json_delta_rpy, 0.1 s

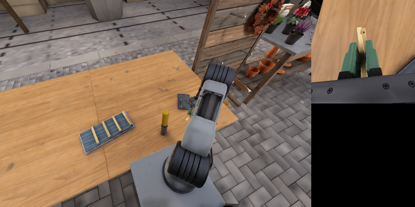R 342 -252 63, -31 61 -73, 90 44 -2, 12. Base. Camera 9 138 774, 56 -23 -79, -38 -92 0

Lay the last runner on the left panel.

{"arm": {"position": {"x": 13.2, "y": 9.1, "z": 1.7}, "rotation": {"roll": -1.4, "pitch": -0.3, "yaw": 6.5}, "grip": 0.09}}
